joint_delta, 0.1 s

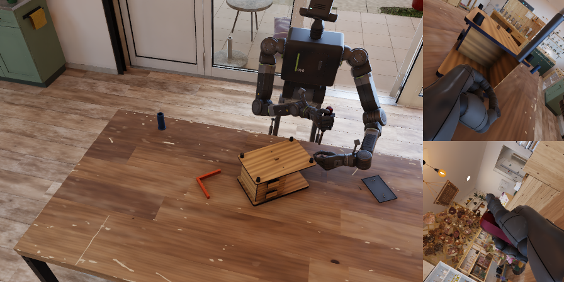R joints 32 0 -40 104 16 -19 101, 485 157 1122, 6 96 28, 99 -9 9, 0, tips 67 96 77, 21 34 81, 5 28 67, -11 27 62, -27 37 72. L joints 33 29 -29 70 116 -73 -9, 458 102 853, -55 -80 -26, -82 57 -1, 0, tips 18 -43 107, 19 -52 108, 7 -45 63, -10 -43 57, -22 -41 52. Torso joints 284. Base. Camera 1743 -56 2065, -70 -20 -69, -27 96 -1

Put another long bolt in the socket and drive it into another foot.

R501501500502500496500500t498499503i500499494m500502494r500501495l500501498 L500500500501500500500500t501487491i503512492m500500500r500500500l501499499 B500500500
